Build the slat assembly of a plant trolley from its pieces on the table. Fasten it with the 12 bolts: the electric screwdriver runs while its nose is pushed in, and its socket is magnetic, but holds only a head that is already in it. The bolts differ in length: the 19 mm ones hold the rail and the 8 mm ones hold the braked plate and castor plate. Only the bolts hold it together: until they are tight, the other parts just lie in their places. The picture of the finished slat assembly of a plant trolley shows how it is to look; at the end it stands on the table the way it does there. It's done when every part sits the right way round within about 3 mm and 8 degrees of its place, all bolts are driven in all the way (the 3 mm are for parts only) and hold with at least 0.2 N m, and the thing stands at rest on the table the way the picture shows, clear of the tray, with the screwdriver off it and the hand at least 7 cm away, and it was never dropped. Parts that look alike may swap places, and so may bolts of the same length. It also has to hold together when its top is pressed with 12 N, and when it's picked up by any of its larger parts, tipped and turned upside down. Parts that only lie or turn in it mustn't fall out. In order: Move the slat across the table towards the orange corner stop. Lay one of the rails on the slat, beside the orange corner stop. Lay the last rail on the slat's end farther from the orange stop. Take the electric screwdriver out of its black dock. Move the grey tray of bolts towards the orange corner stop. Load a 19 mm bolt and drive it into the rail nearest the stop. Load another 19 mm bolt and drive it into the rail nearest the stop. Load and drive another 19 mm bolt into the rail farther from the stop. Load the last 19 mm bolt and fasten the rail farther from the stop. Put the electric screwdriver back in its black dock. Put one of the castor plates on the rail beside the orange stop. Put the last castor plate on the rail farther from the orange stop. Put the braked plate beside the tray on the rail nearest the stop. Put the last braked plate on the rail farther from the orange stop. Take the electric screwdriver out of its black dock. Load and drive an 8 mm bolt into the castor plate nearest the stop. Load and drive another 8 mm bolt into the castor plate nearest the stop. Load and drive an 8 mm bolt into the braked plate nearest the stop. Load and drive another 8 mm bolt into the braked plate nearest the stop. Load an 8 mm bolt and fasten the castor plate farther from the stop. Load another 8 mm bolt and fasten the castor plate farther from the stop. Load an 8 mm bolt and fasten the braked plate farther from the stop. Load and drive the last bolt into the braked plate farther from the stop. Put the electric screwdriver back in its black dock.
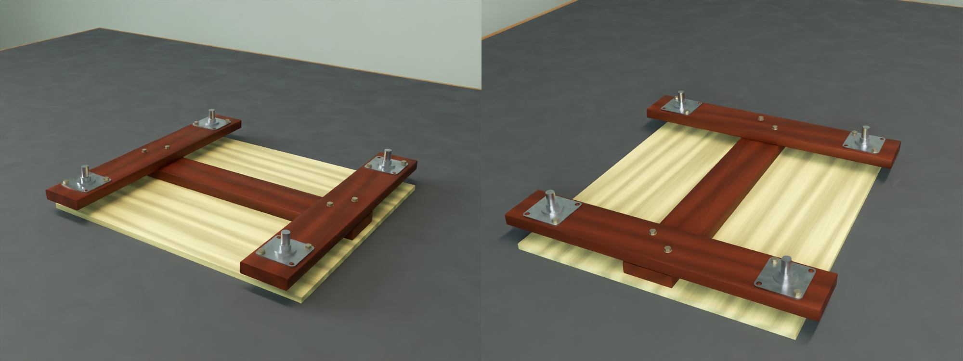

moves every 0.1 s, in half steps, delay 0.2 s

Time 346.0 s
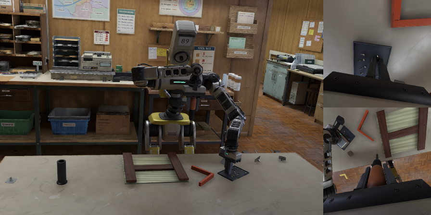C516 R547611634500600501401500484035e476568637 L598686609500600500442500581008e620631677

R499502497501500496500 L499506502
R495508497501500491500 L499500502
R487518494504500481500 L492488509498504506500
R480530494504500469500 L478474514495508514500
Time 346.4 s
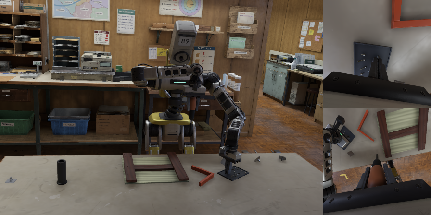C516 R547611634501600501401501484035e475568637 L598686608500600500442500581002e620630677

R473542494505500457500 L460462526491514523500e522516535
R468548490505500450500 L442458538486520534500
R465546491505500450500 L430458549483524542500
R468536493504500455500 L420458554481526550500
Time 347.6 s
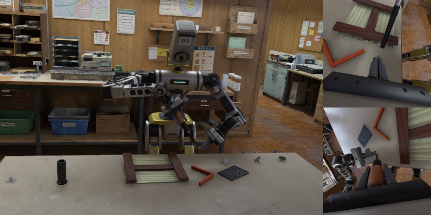C516 R536627630557582506419557486035e436594646 L562665634429569489484499599002e629643704

hold
hold
hold
hold
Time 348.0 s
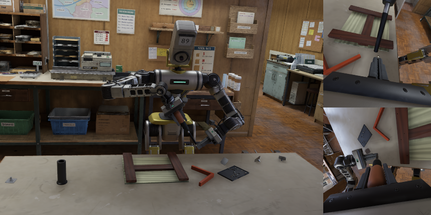C516 R536627630557582506419557486035e436594646 L559664635424564490487500599002e628644706

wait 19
R501500503
R502506508
R504512512
R505512511
R507510507
R508510503 L502498501
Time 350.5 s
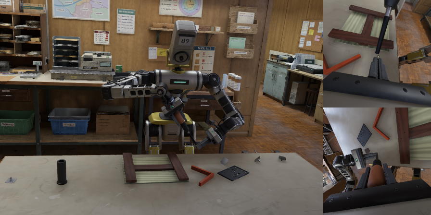C516 R536629631557582506419557486035e436595647 L559664635424564490487500599002e628644706

R509512501
R509516501
R509516501e507500497
R509516501
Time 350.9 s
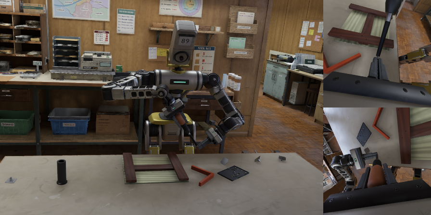C516 R537631632557582507419557486035e437596646 L560664635425565490487500599002e628644706

R511514502
hold
L488488499498502506500
L489488498498502511500
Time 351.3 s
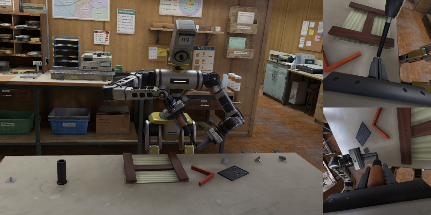C516 R539633632557582507419557486035e438596646 L561665635426566490486500599002e628643706

L488488497497502515500
L488490497496500517500
L487490498496500517500
hold
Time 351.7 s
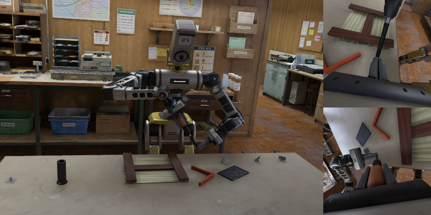C516 R539633632557582506419557486035e438596646 L560665635423563491487499599002e628644707

R503504502
R499498502 L492488497498500506500
R496492502
hold
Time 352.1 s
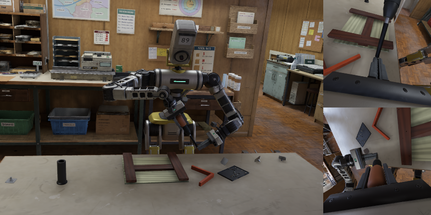C516 R539633632557582506419557486035e438596646 L560665635420559490487500599002e627645708

R501500503
hold
hold
hold
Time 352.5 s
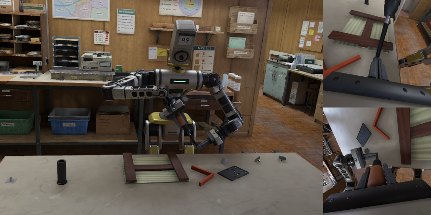C516 R538631632557582506419557486035e437595646 L560665635419558490487500599002e627645708

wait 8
R502500501
R498496499
R495492497
R493488493501500498500
R492484490
R492484490
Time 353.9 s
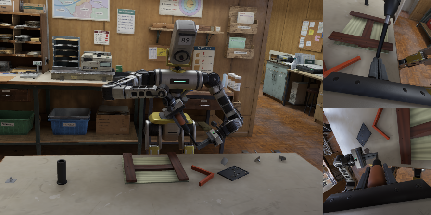C516 R537631632557582507419557486035e437595646 L559664635419557489487500599002e627645708

R496486492 L499502502
R497492493
hold
hold
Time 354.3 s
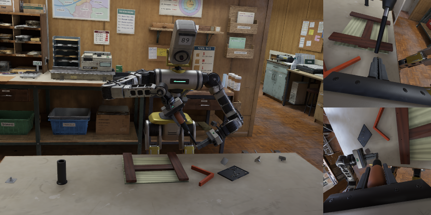C516 R536628630557582507419558487035e436594646 L559664635419557489487500599002e627645708

hold
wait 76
L500498500501500496500
L500498500501500491500
L503500499501500488500
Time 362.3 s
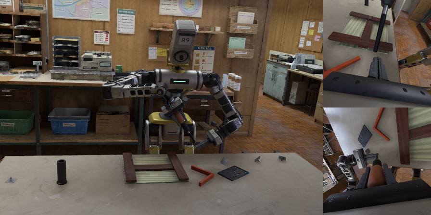C516 R536628629557582507419558486035e436594646 L559664635419557489487500599002e627645708

L502500501502500487500
L500500500503500485500
L501498498502500487500
L502498501501500491500
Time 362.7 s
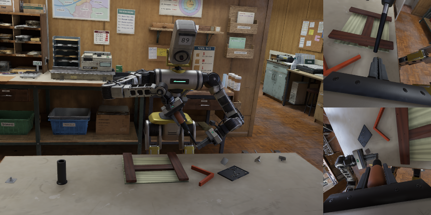C516 R536628629557582507419558486035e436594646 L559664635423563490487500599002e628644706

hold
L500500500
hold
hold
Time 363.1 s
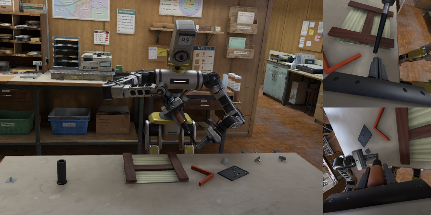C516 R536628629557582507419558486035e436594646 L559664635428569491487500599002e628643704

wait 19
R501498503
R502504508
R501510513
R501514513
R502514511
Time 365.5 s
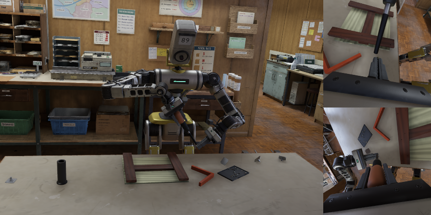C516 R536628630557582507419558486035e436594646 L559664635428569491487500599002e628643704

R504512508 L500498500
R506512502
R507512500
R507514500
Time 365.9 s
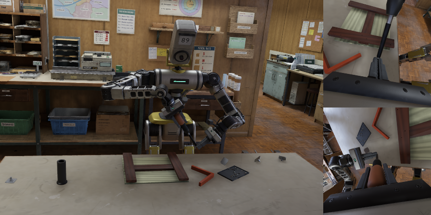C516 R537631632557582507419558486035e436596647 L559664635428569491487500599002e628643704

R509512501
R508512503
hold
L496492499497500505500
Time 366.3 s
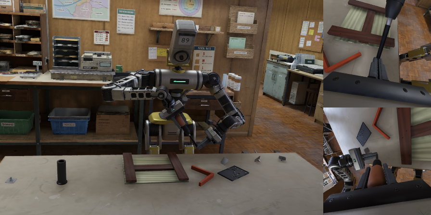C516 R538633632558581507420558486035e437597646 L560665635429569491487499599001e628643704

L493492500497500512500
L491492499496500519500
R504506501 L491492499497502522500
L491492499497500522500
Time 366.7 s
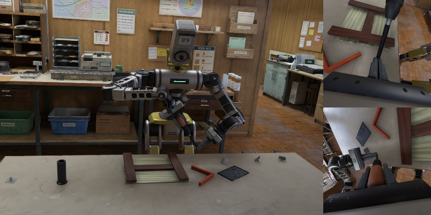C516 R538633632557582507420558486035e437597646 L560665635427568490487500599002e628643705

L492492497497500515500
R502504501
R496496502
R493490503
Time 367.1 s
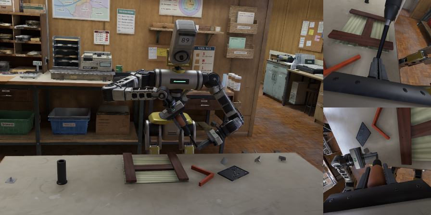C516 R538633632557582507419558486035e437597646 L560665635420559490487500599002e627645708

R496492502
R499498502
hold
hold
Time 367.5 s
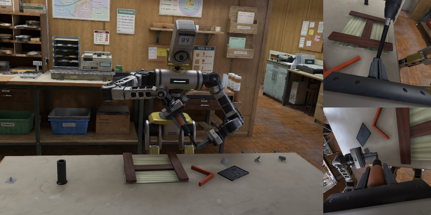C516 R537632632557582506419557486035e436596647 L559664635419558490488500599002e627645708

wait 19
L497500501499500502514
hold
hold
L502500501
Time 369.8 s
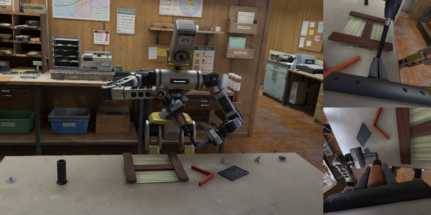C516 R537632633557582506419558486035e436596647 L559664635419557490488500599010e627645708

hold
L506498502
R498496499 L512494503501498498500
R496494495499500504500 L522488503504494498500
